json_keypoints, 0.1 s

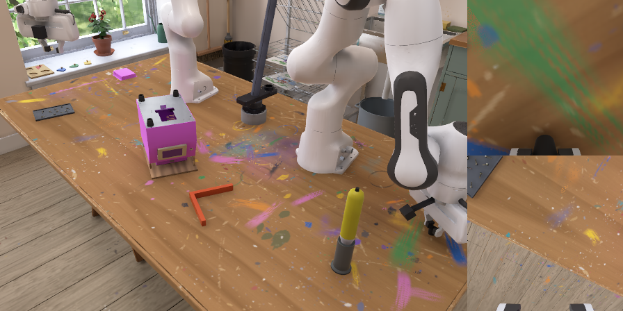R 576 -358 328, 1 0 -100, -50 87 0, 36. L 140 771 36, 0 0 -100, -50 -87 0, 19. Camera 1031 974 735, -58 -61 -54, -73 69 0
{"right": {"points": [575.3, -358.6, 447.7, 589.8, -382.3, 327.7, 562.0, -334.0, 327.7]}, "left": {"points": [139.8, 771.9, 155.9, 130.6, 754.6, 35.9, 149.9, 788.2, 35.9]}}

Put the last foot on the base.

{"right": {"points": [575.3, -358.7, 447.7, 589.8, -382.4, 327.6, 562.0, -334.1, 327.7]}, "left": {"points": [147.1, 769.4, 184.9, 141.9, 759.5, 65.0, 151.9, 776.8, 64.8]}}
